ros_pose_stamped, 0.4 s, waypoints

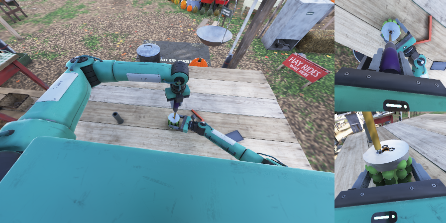R 496 12 70, 26 95 -17, 96 -27 0, 83. L 484 4 287, 0 0 -100, 35 -94 0, 34. Base. Camera 125 7 790, 52 7 -85, 12 -99 0
right_pose: {position: {x: 0.4961, y: 0.0124, z: 0.0705}, orientation: {x: -0.611, y: -0.462, z: -0.511, w: 0.390}}
right_gripper: {position: 0.0826}
left_pose: {position: {x: 0.4840, y: 0.0036, z: 0.2875}, orientation: {x: -0.984, y: -0.180, z: -0.002, w: 0.000}}
left_gripper: {position: 0.0341}
base: {forward: 0.0000, left: 0.0000, turn_left: 0.000}

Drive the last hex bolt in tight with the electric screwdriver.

right_pose: {position: {x: 0.4956, y: 0.0146, z: 0.0705}, orientation: {x: -0.610, y: -0.462, z: -0.511, w: 0.391}}
right_gripper: {position: 0.0725}
left_pose: {position: {x: 0.4839, y: 0.0042, z: 0.2832}, orientation: {x: -0.984, y: -0.180, z: 0.000, w: -0.001}}
left_gripper: {position: 0.0242}
base: {forward: 0.0001, left: -0.0001, turn_left: 0.001}
